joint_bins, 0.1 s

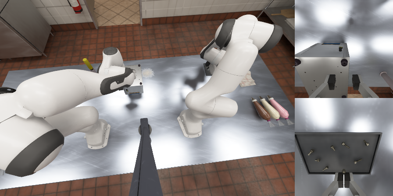R joints -20 30 -12 129 16 22 -129, 500 -659 34, 0 0 -100, -99 13 0, 2. L joints -3 -29 48 160 31 45 -162, 334 125 208, 0 0 -100, 0 100 0, 32. Camera -102 -6 889, 39 -4 -92, -11 -99 0

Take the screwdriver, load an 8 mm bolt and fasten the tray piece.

128 126 127 129 127 129 129 0 128 128 128 128 128 128 128 102
